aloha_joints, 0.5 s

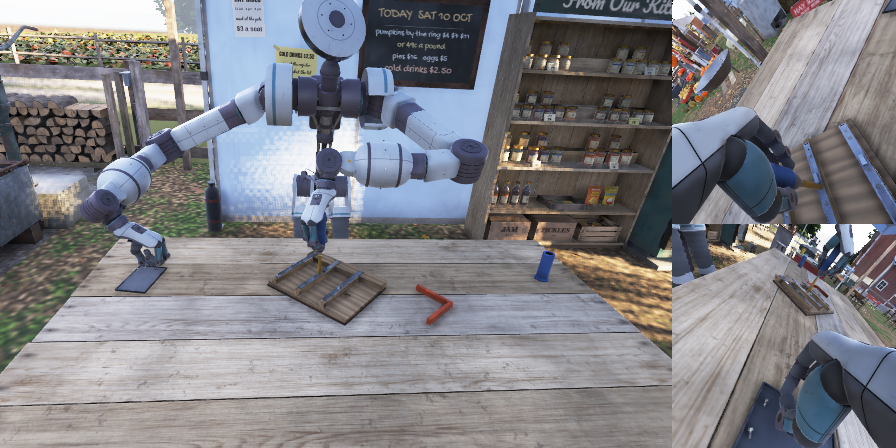R joints 14 64 3 85 104 -82 -92, 491 -590 30, 0 5 -100, 17 98 5, 0, tips 24 50 133, 28 64 135, 9 55 84. L joints 95 30 -92 124 40 -85 62, 558 -45 159, -1 22 -97, -87 49 12, 21, tips 21 -31 153, 34 -74 154, 9 -72 154. Torso joints 488. Base. Camera 1658 -118 750, -90 10 -43, 9 100 5
[1.664, 0.531, -1.613, 2.169, 0.705, -1.483, 1.089, 0.18, 0.021, -0.031, 0.153, 0.034, -0.074, 0.154, 0.009, -0.072, 0.154, 0.240, 1.116, 0.045, 1.483, 1.824, -1.424, -1.602, 0.00, 0.024, 0.050, 0.133, 0.028, 0.064, 0.135, 0.009, 0.055, 0.084, 0.488, 0.000, 0.000, 0.000]

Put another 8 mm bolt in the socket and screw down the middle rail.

[1.659, 0.534, -1.615, 2.172, 0.697, -1.482, 1.090, 0.05, 0.022, -0.057, 0.145, 0.031, -0.061, 0.150, 0.008, -0.062, 0.150, 0.242, 1.116, 0.045, 1.483, 1.824, -1.425, -1.602, 0.00, 0.025, 0.054, 0.131, 0.029, 0.062, 0.134, 0.009, 0.055, 0.084, 0.488, 0.000, 0.000, 0.000]
